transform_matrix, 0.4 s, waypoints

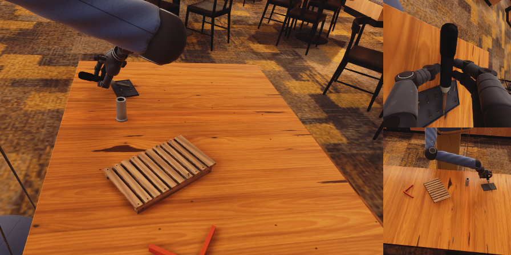R 590 239 66, -27 57 -77, 26 82 51, 23, tips 0 -24 176, 15 21 177, -15 21 178. Base. Camera 274 -962 708, 46 67 -58, 86 -50 10
matrix: -0.926 0.261 -0.274 0.590 0.063 0.819 0.570 0.239 0.373 0.510 -0.775 0.066; gripper: 0.023; thumb: 0.000 -0.024 0.176; index: 0.015 0.021 0.177; middle: -0.015 0.021 0.178
base: 0.000 0.000 0.000

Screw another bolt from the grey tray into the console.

matrix: -0.925 0.263 -0.273 0.588 0.065 0.819 0.569 0.239 0.374 0.509 -0.775 0.068; gripper: 0.008; thumb: 0.000 -0.003 0.167; index: 0.015 0.005 0.171; middle: -0.015 0.003 0.171
